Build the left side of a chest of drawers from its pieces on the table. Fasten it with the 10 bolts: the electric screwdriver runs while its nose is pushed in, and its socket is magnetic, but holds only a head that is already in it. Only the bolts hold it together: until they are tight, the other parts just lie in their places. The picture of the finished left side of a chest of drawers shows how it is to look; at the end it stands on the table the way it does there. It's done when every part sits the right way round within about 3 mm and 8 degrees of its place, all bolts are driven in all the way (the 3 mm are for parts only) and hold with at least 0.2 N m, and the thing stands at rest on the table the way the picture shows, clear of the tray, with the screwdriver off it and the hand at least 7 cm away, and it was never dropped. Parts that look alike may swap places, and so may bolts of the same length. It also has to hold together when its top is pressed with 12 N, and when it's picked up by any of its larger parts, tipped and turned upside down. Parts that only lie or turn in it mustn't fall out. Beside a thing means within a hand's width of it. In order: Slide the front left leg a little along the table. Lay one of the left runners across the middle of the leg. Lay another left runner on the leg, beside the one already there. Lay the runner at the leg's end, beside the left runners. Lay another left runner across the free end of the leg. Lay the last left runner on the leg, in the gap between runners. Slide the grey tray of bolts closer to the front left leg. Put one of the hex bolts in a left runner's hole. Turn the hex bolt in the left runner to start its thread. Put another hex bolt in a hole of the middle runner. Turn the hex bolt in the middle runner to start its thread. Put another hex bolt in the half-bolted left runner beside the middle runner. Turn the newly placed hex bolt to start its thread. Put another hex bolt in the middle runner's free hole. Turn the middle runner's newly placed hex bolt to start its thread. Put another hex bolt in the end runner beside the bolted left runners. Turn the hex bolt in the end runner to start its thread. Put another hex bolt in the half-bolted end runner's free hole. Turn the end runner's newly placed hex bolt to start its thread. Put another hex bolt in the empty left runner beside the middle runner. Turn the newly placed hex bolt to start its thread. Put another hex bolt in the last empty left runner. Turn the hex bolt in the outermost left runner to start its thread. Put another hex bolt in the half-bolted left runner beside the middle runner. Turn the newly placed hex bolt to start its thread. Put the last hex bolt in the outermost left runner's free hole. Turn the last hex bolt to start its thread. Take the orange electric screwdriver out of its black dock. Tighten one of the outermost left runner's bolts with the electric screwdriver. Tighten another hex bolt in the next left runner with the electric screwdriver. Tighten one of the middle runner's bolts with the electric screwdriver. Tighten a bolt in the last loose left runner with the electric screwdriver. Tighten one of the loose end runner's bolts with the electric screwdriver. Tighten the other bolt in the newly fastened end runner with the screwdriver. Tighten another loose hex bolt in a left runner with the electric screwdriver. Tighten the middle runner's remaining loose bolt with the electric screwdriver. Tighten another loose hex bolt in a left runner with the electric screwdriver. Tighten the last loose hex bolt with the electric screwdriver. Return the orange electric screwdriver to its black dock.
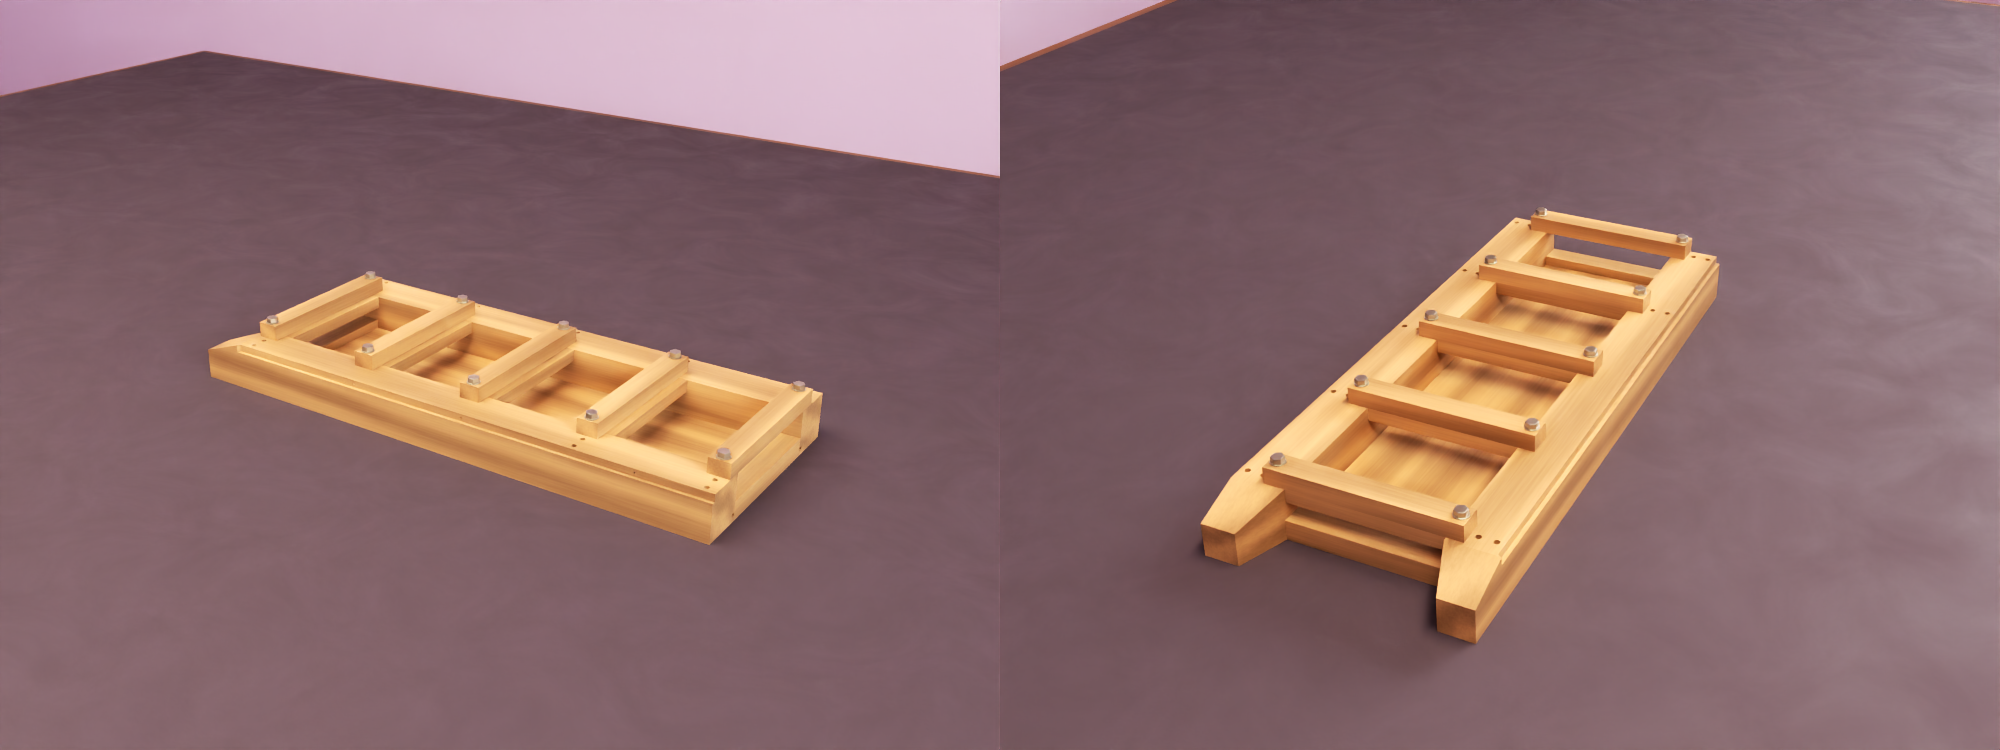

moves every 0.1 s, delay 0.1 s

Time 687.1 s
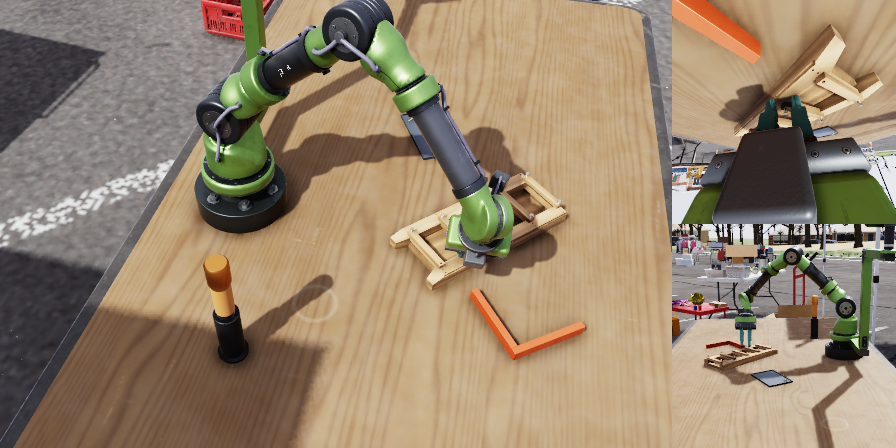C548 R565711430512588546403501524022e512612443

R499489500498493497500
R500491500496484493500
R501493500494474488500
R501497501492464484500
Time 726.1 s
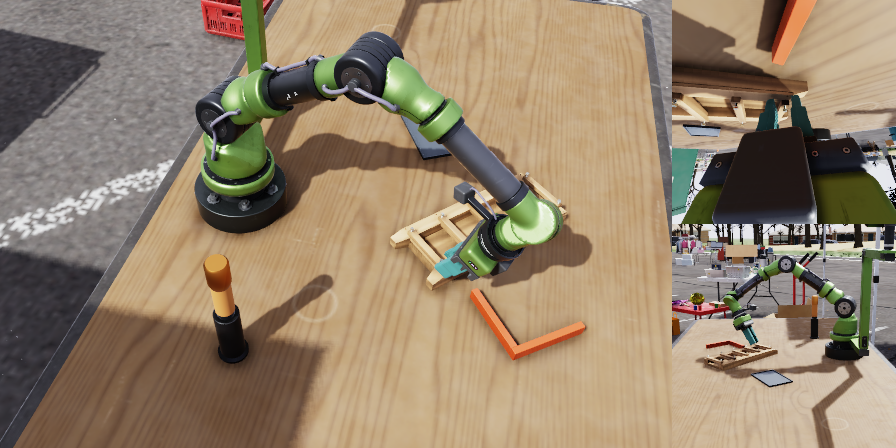C548 R552710422461586534441506419022e516621434

R499490500503491496500
R500492501505481491500
R500495501508470485500
R500498500511461481500
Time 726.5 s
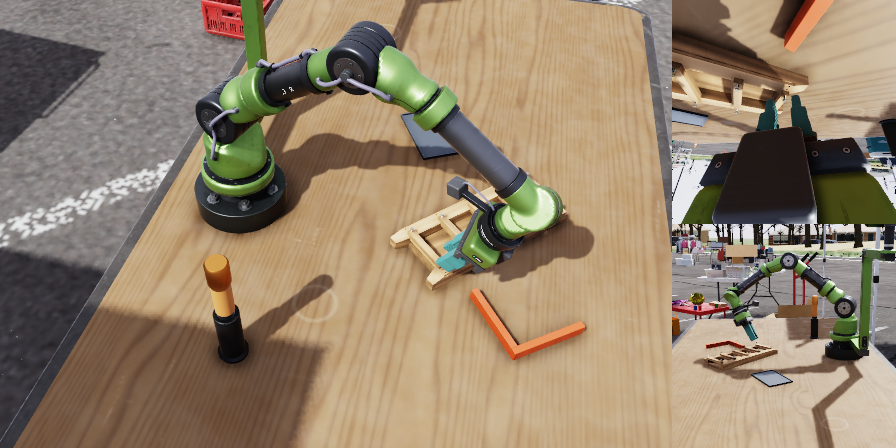C548 R552707422464588531467519408022e512617434

R500499500511456480500
R499499501510454480500
R499500501509453481500
R499500500508452482500
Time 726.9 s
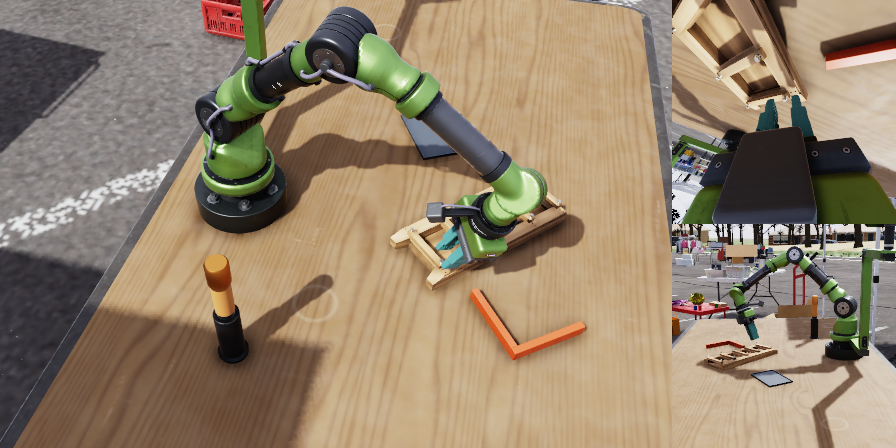C548 R552706423473594523539532414022e505612433

R499500500506452484500
R499500500505451485500
R499500500504450485500
R499500501503450486500
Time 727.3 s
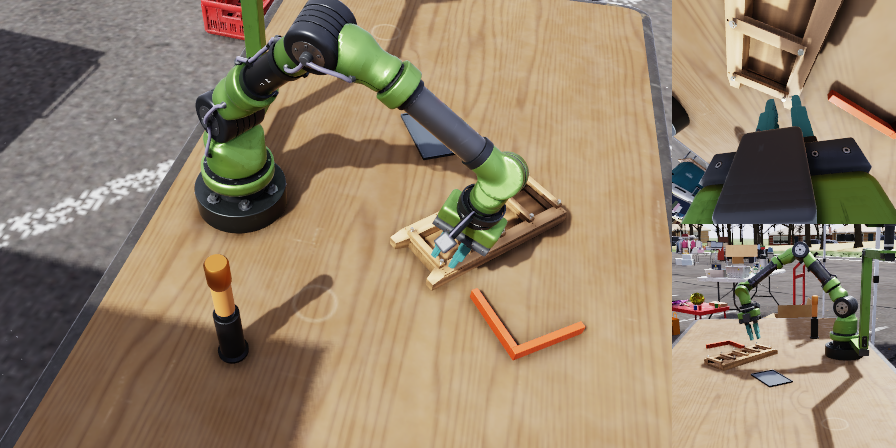C548 R551706423483598514593521468022e498608432

R499500501502450488500
R499500501500450489500
R499500501499450490500
R499500500498451491500
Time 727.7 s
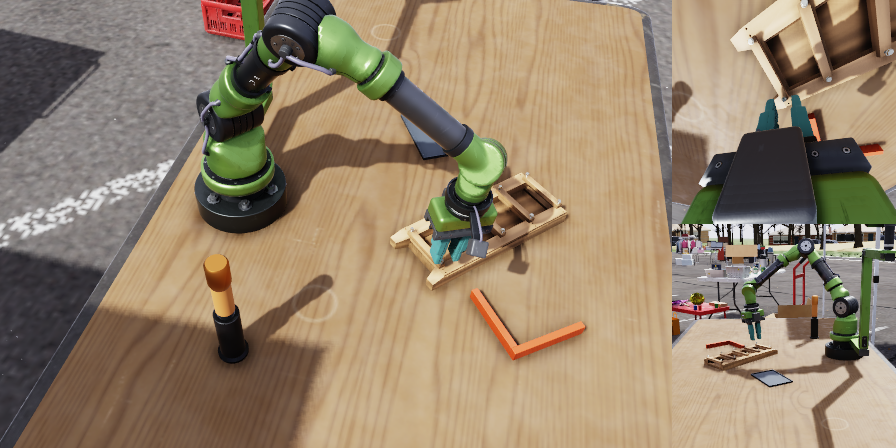C548 R551707423493600505591504542022e492605431

R499500500498459493500
R500501501498469495500
R500502501498481497500
R500501500499491499500
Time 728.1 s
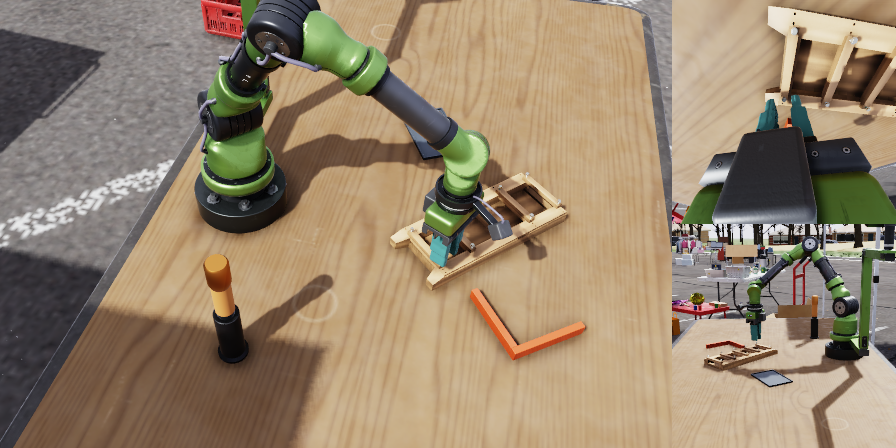C548 R551707423500600500561500580022e489603431

R500500500
hold
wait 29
R500501500
R500504500
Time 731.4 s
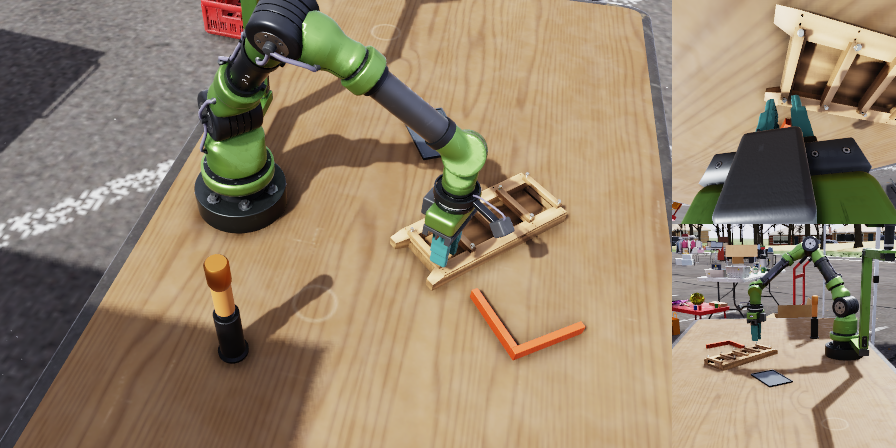C548 R551707423500600500559500581022e489603430

R500507500
R500507500
R500506500
R499505500
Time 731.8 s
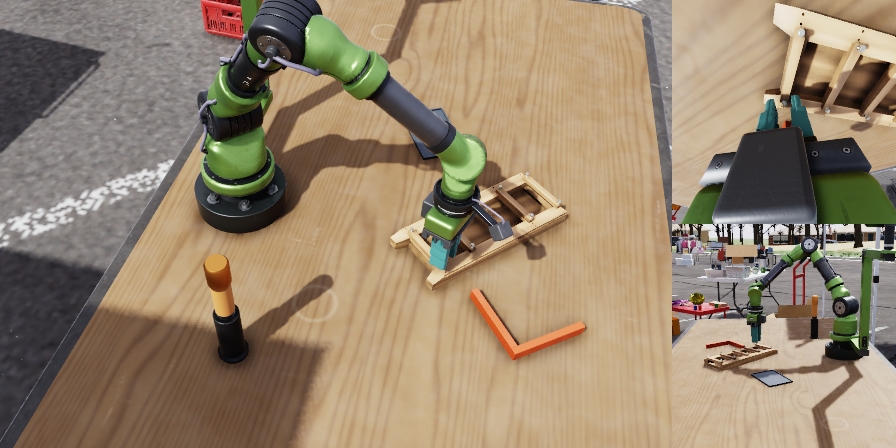C548 R551709423500600500559500581022e489604430

hold
R500501500
R500500500500500500494
hold
R500500500
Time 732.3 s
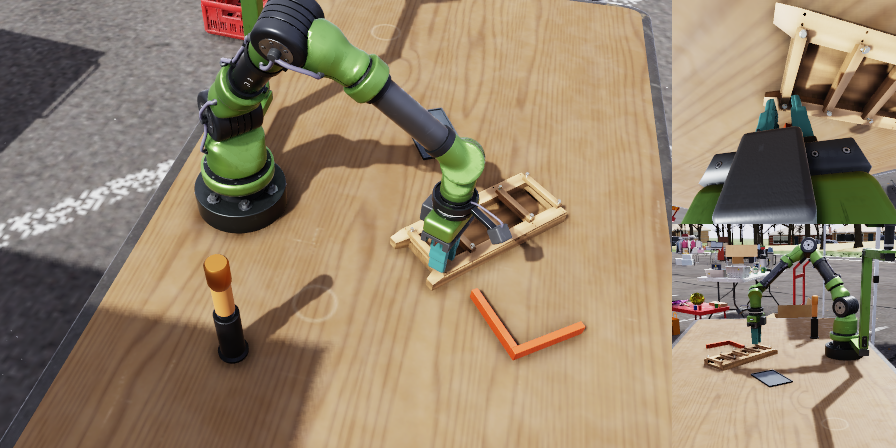C548 R551711423500600500559500581022e490605429

hold
R500500500500500500494
hold
R500500500500500500496
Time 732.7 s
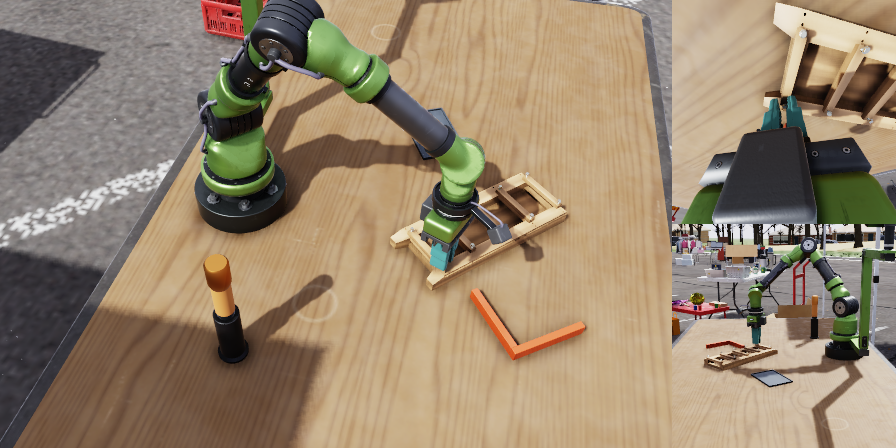C548 R551711423500600500559500581012e490605429

hold
R500500500500500500497
hold
hold
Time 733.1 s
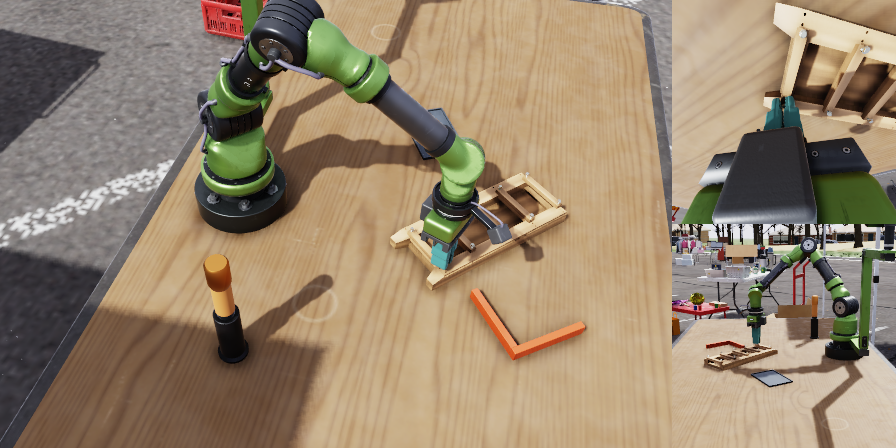C548 R551711423500600500559500581006e490605429

R500501501
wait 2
R499502501500504500500
R500502501500522500500
R500502501501542500500
R500502501501552500500
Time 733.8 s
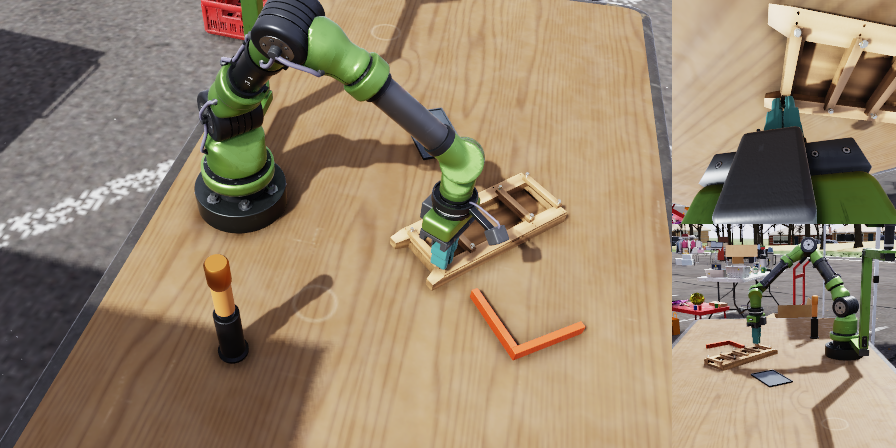C548 R551711423500600499575501566006e491604431

R500502501500554500500
R500502501500554500500
R499502501500553500500
R499502501501553500500
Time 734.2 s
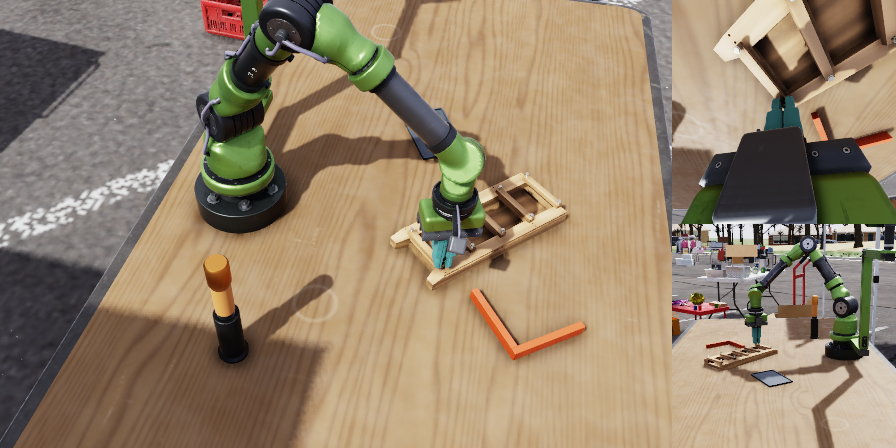C548 R551711423500600500600500492006e493602437

R499502501501554500500
R499502501500554500500
R499502501500554500500
R499502501501554500500
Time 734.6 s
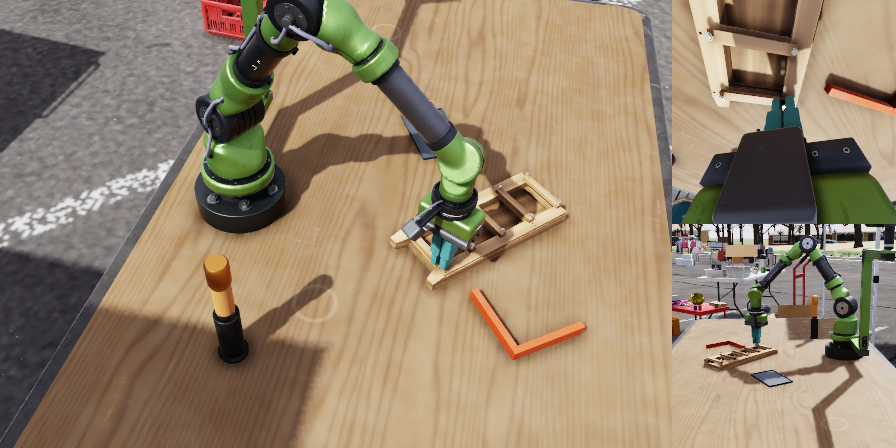C548 R551711423500600499564499423006e495601442

R499502501501554500500
R499502500501554501500
R499502500501554501500
R499502501501554500500
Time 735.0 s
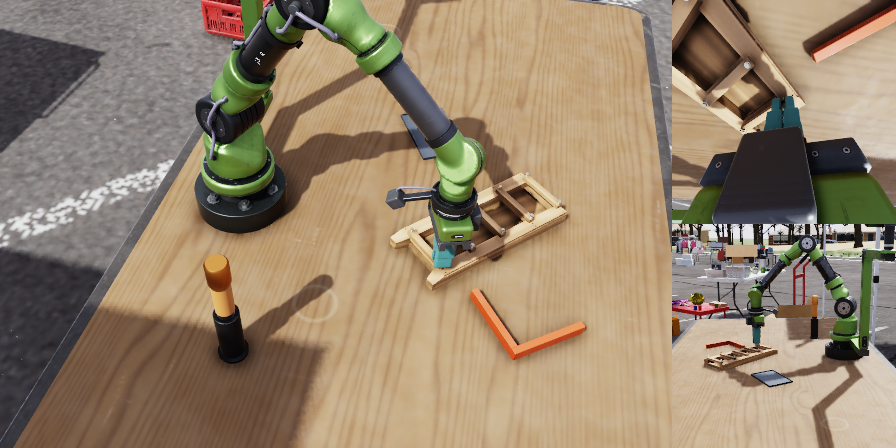C548 R551711423500600500488500401006e498601446

R499502501500554500500
R499502501500554501500
R499502500501554501500
R499502500501553500500
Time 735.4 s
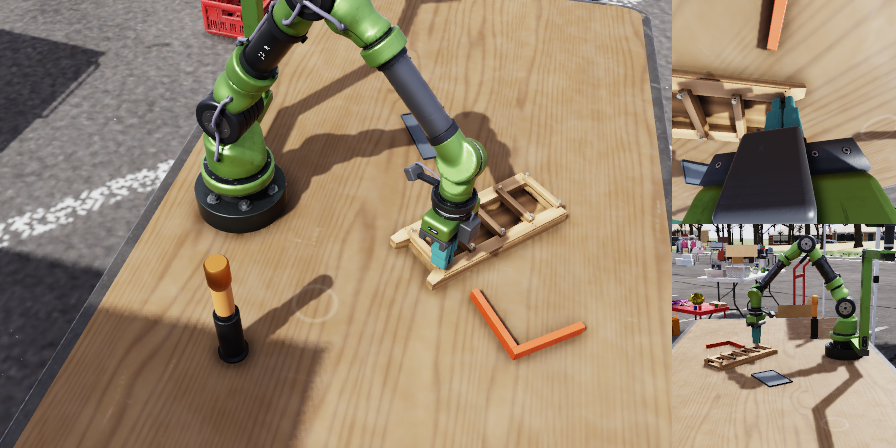C548 R551711423500600500420500440006e500601451

R499502500500553500500
R499502501500554500500
R499502501501554500500
R499502501501554501500e505502508
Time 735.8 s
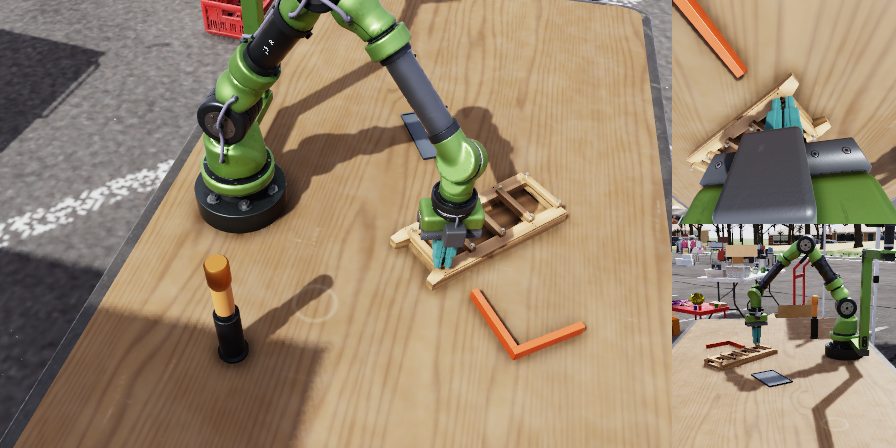C548 R550711423501600500401501515006e502601456

R499502501501554501500
R499502501500554500500
R499502501500554500500
R499502501501554500500
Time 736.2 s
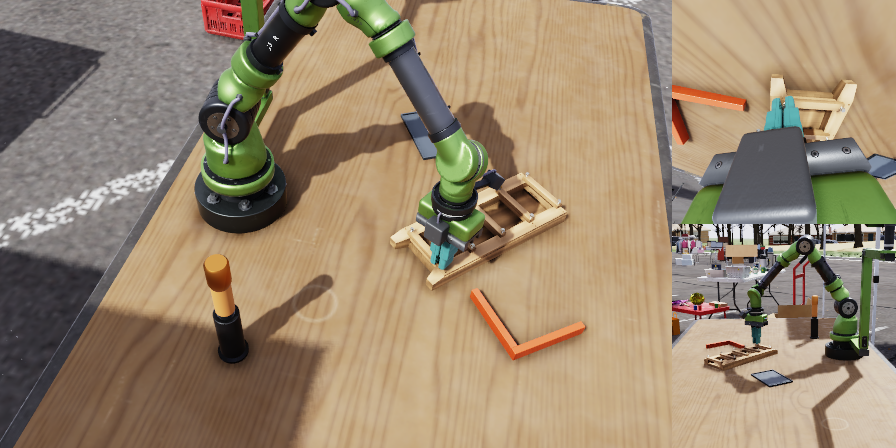C548 R550711423501600499442501582006e505602460

R499502501501554501500
R499502501501553501500
R499502501500553500500
R499502501500554500500
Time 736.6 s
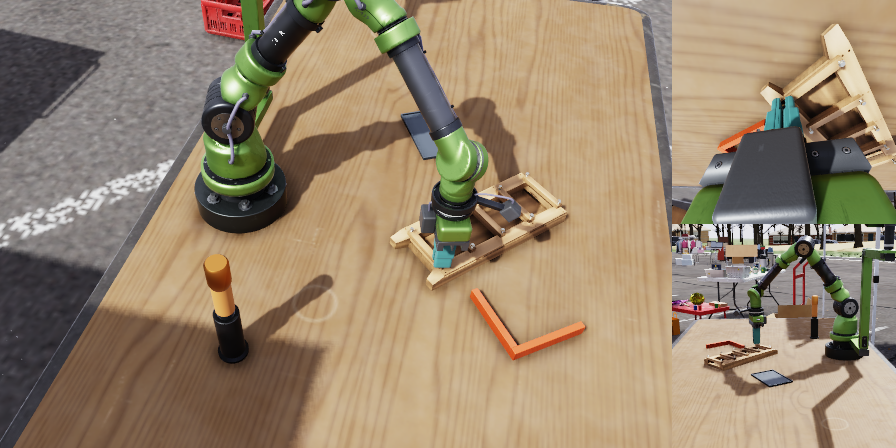C548 R550711423501600500518500598006e508604466

R499502501501550500516
R500502501501531501500
R500501501500512501500
hold
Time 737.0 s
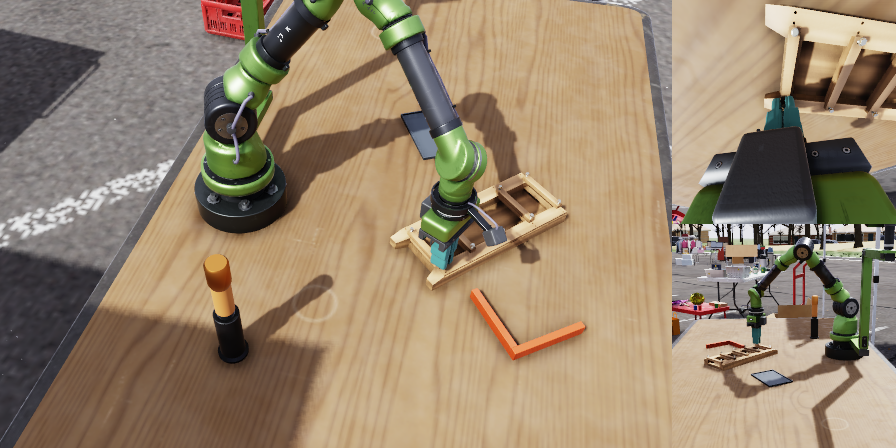C548 R551711424500600500569500572006e510606471

hold
R500501500
hold
hold
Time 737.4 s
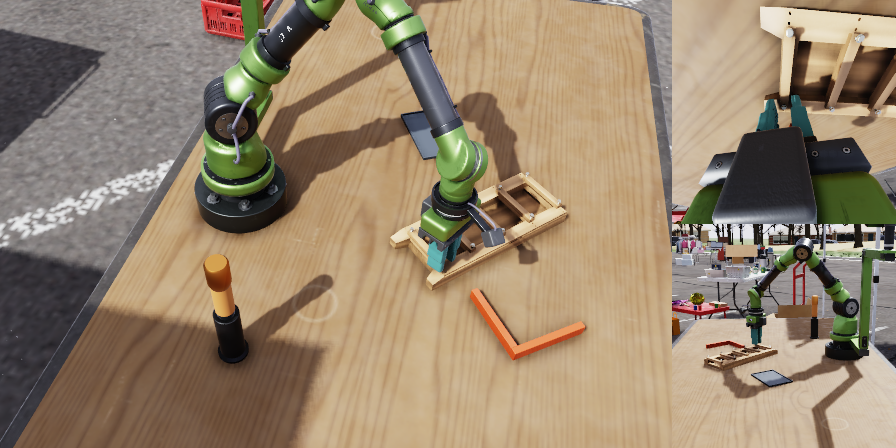C548 R550711424500600500570500572022e511606471

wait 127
R500498500
R500495500
R500489500500499500500
R499483500500498500500
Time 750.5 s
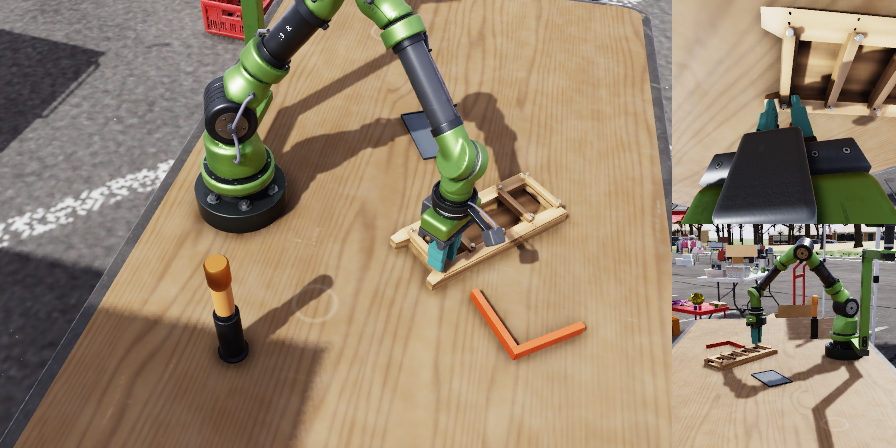C548 R550710424500600500569500572022e509605471

R498475499500495500500
R498468500499491500500
R497461501498485500500
R496456500498480501500
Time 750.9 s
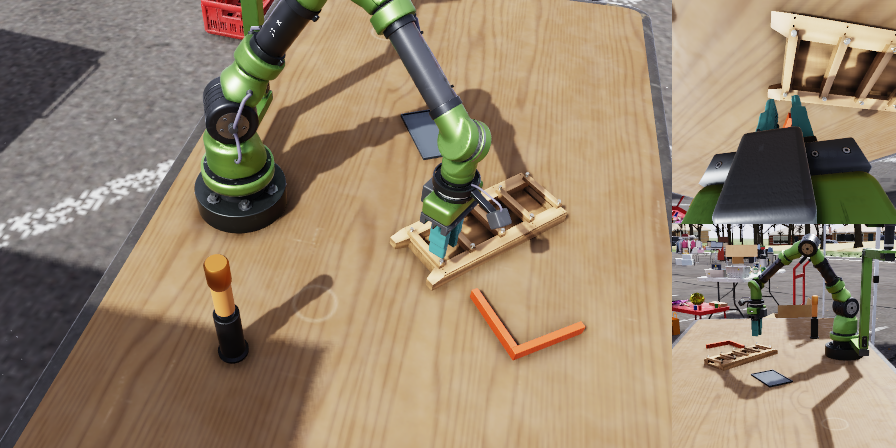C548 R550697424500600499561501579022e500599472

R496452500498477501500
R495450500497476501538
R491449499497475501500
R488450498497475502500
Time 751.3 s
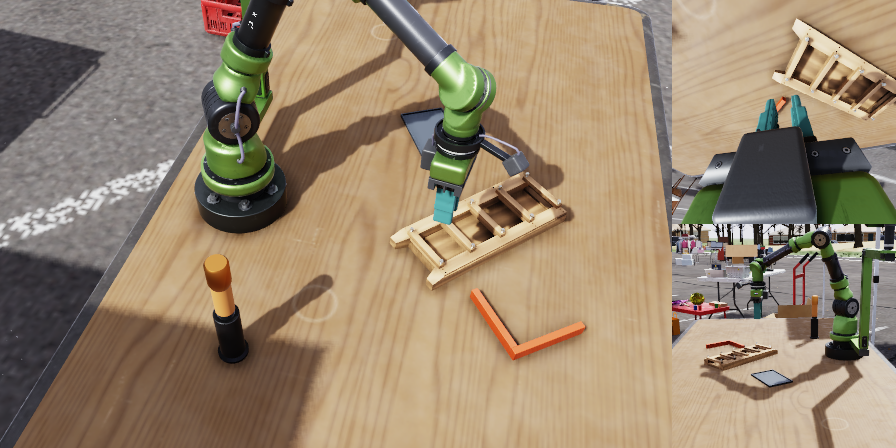C548 R547676424501600494530505595022e486592470

R483454498498476502500
R477459499498475502500
R470465498497475503500
R463472497497476503500
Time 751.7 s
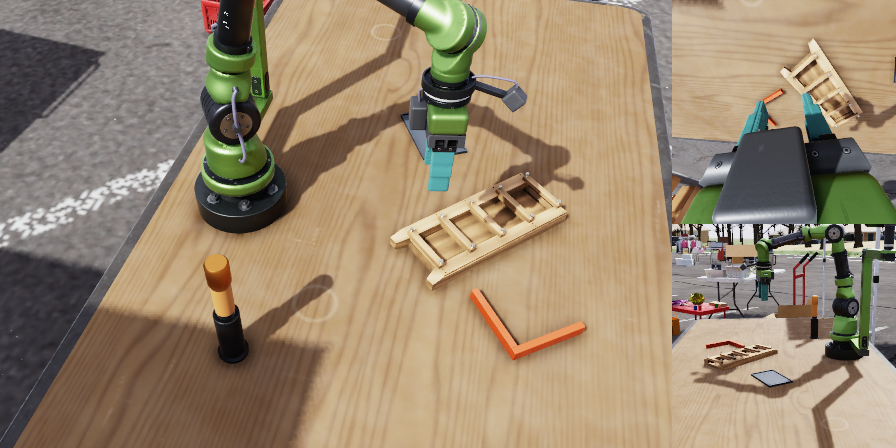C548 R539656423501600491493509599060e468589465

R457480495497476503500
R452487493497475504500
R450492492497475504500
R451496490498476504500
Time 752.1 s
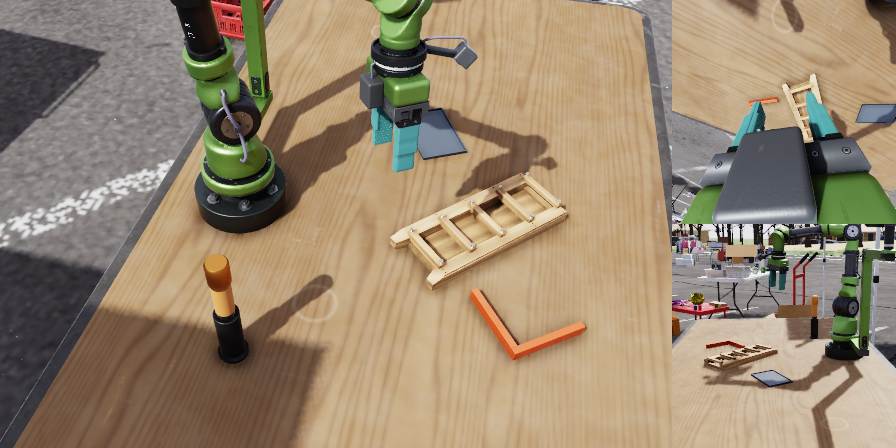C548 R519648421501599486456513589060e443591456

R452499486498476504500
R452501483497475505500
R454502480497475505500
R456503477497476505500e467519499
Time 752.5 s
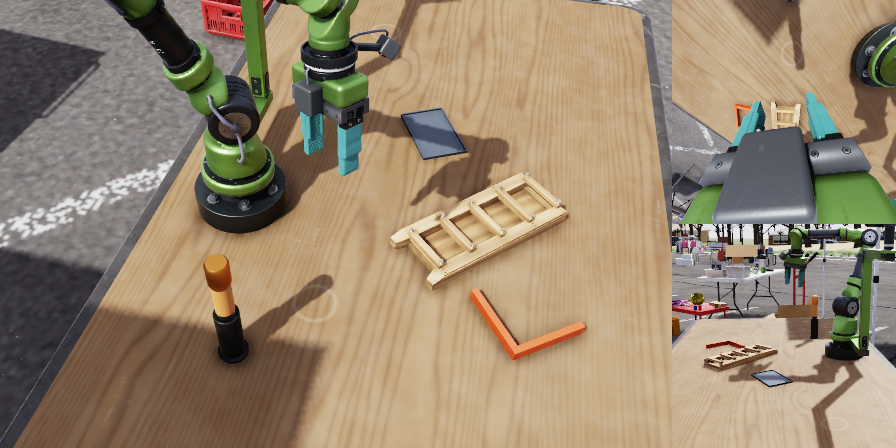C548 R498647414502598483426513566060e424599454

R458504474497476506500
R459506471497476506500
R461510469497476506500e479516502
R464515469496476506500
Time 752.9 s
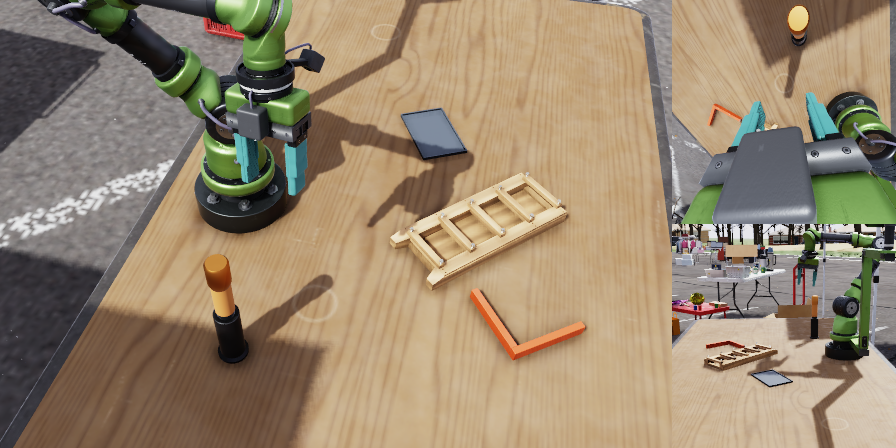C548 R480649403502598479407509535060e413607455

R471522472497477506500
R477529476497479505500e485516495
R485534481498484504500
R492536485498489503500
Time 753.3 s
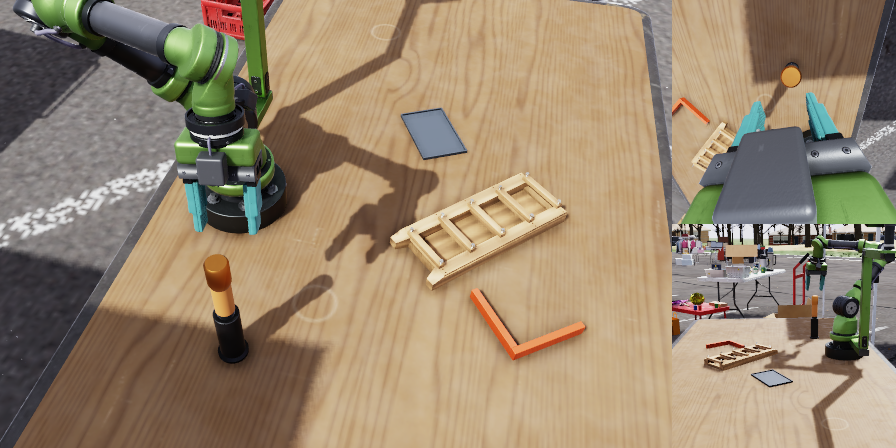C548 R468660391502597475400503503060e406614453

R497535489499494502500e493511488
R499532491499498501500
R500526492
R500520494500500500500
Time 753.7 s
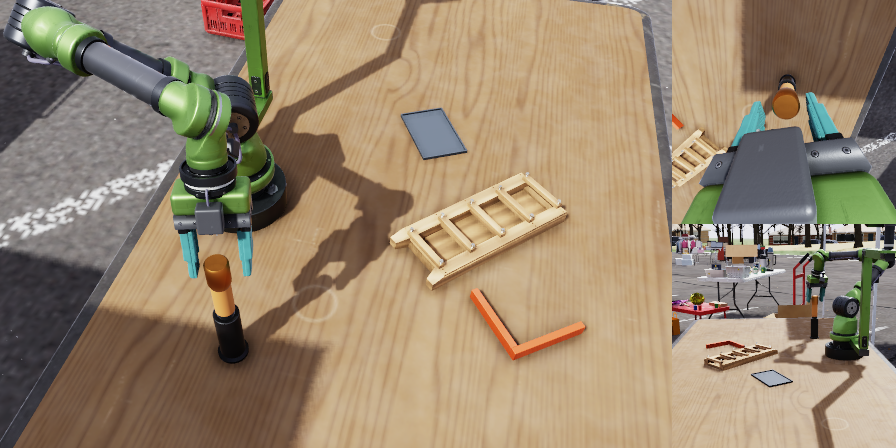C548 R467675386501597474400500495060e404617448

R500513496
R500508498
hold
hold
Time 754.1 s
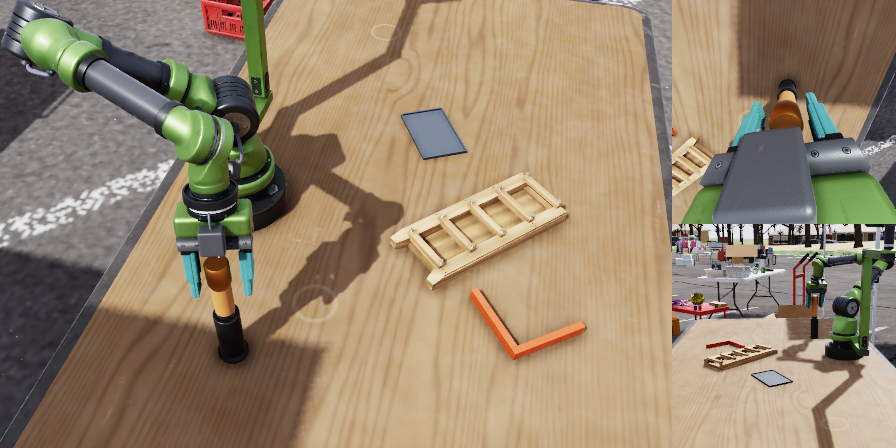C548 R467680385501597474400500495060e404618446

hold
R500500500
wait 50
R500502500
R499504499
R499505498
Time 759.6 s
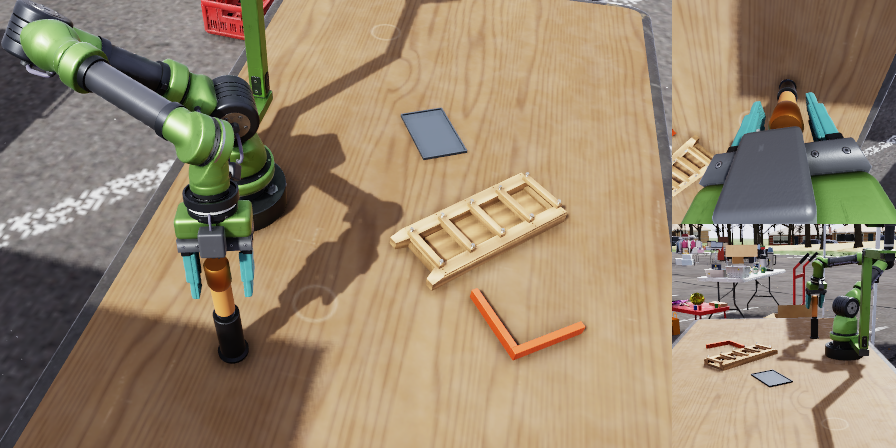C548 R466681385501597474400500495060e404618446

R499506497
R499505498
R499503499500500500460
R499501500500500500460
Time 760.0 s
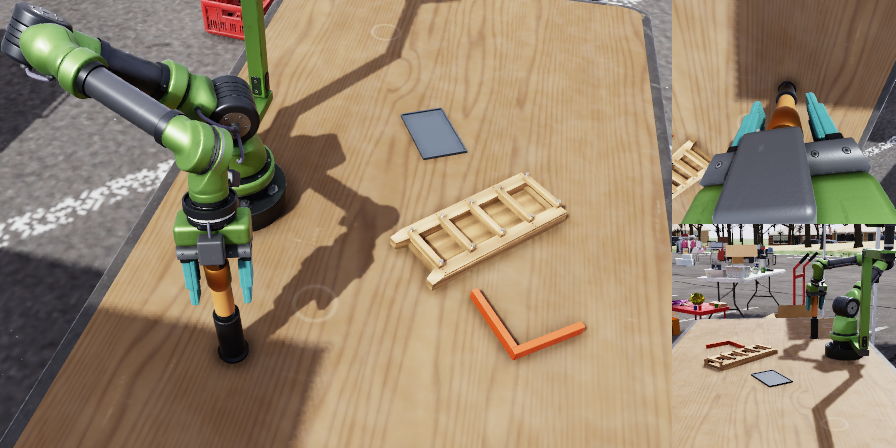C548 R466683384501597474400500494060e404619445

R500500500500500500460
R500500500500500500460
R500500500500500500490
R500500500500500500490
